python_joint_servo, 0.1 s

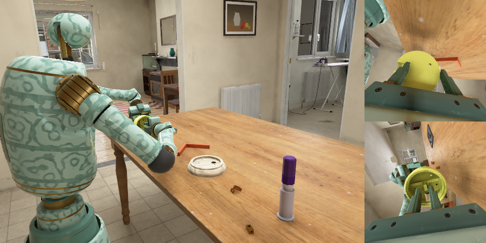R joints 53 25 -68 100 -75 32 15, 441 108 125, 1 99 -12, 0 -12 -99, 20. L joints 68 64 -70 110 134 -62 133, 457 165 117, 0 -79 -61, 100 0 0, 76. Torso joints 245. Base. Camera -36 -1077 486, 48 84 -26, 86 -51 -4
right.servo_j([0.927, 0.441, -1.186, 1.750, -1.306, 0.555, 0.261])
right.gripper.move(0.020)
left.servo_j([1.187, 1.116, -1.222, 1.925, 2.347, -1.074, 2.321])
left.gripper.move(0.076)
torso.move(0.245)
base.move(0.000, 0.000, 0.000)

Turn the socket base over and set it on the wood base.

right.servo_j([0.934, 0.404, -1.200, 1.720, -1.320, 0.540, 0.273])
left.servo_j([1.188, 1.117, -1.222, 1.926, 2.350, -1.075, 2.321])
left.gripper.move(0.066)
